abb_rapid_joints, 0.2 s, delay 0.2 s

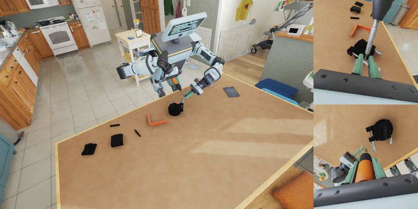R joints 136 62 -84 110 114 -83 95, 484 -245 1030, 11 41 -91, -69 -63 -37, 36. L joints 103 8 -77 75 113 -53 126, 505 -168 888, -22 -82 -53, -97 26 0, 15. Torso joints 351. Base. Camera 1269 -785 1617, -71 33 -63, 49 86 -11
T_ROB_R: MoveAbsJ [135.7,62.5,-84.0,109.8,113.5,-82.9,95.3], vmax, fine, tool0;
T_ROB_R: g_MoveTo 36.1;
T_ROB_L: MoveAbsJ [102.8,7.7,-77.3,75.1,113.2,-53.2,126.2], vmax, fine, tool0;
T_ROB_L: g_MoveTo 14.8;
Set_torso [350.7];
Set_base [0.0,0.0,0.0];

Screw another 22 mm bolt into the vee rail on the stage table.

T_ROB_R: MoveAbsJ [138.9,59.1,-86.1,111.9,110.4,-91.9,100.8], vmax, fine, tool0;
T_ROB_R: g_MoveTo 26.0;
T_ROB_L: MoveAbsJ [106.3,16.2,-77.6,80.1,112.4,-60.2,126.5], vmax, fine, tool0;
Set_base [0.0,0.2,0.0];
